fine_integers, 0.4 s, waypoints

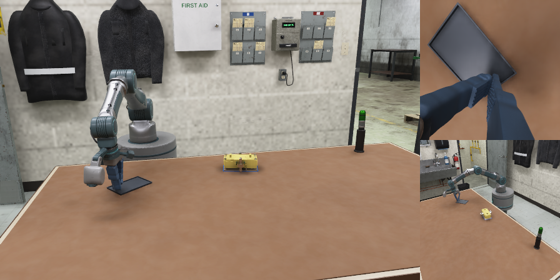R 648 266 23, -20 -4 -98, 96 17 -20, 0. Base. Camera 1638 1038 550, -89 -35 -28, -36 93 -2
64813,26595,2257,-19251,-23040,2363,0,0,0,0

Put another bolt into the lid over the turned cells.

64528,26853,3930,-19409,-23331,649,900,3,-14,-1
